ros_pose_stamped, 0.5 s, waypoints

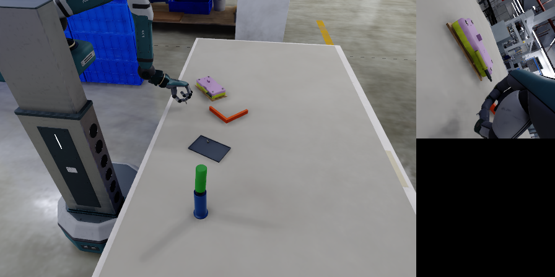R 170 -476 796, -19 -37 -91, 56 -80 21, 0, tips 18 38 106, 19 52 108, 7 43 67. Base. Camera -930 -734 1551, 74 10 -66, 14 -99 0
pose: {position: {x: 0.1699, y: -0.4756, z: 0.7961}, orientation: {x: 0.938, y: 0.272, z: -0.147, w: 0.156}}
gripper: {position: 0.0000}
thumb: {thumb_x: 0.0176, thumb_y: 0.0379, thumb_z: 0.1057}
index: {index_x: 0.0192, index_y: 0.0520, index_z: 0.1076}
middle: {middle_x: 0.0067, middle_y: 0.0435, middle_z: 0.0675}
base: {forward: 0.0000, left: 0.0000, turn_left: 0.000}

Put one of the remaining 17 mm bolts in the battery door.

pose: {position: {x: 0.1695, y: -0.4743, z: 0.8001}, orientation: {x: 0.995, y: 0.097, z: 0.003, w: 0.028}}
thumb: {thumb_x: 0.0179, thumb_y: 0.0400, thumb_z: 0.1045}
index: {index_x: 0.0192, index_y: 0.0510, index_z: 0.1076}
middle: {middle_x: 0.0067, middle_y: 0.0435, middle_z: 0.0676}
base: {forward: 0.0002, left: 0.0000, turn_left: 0.000}
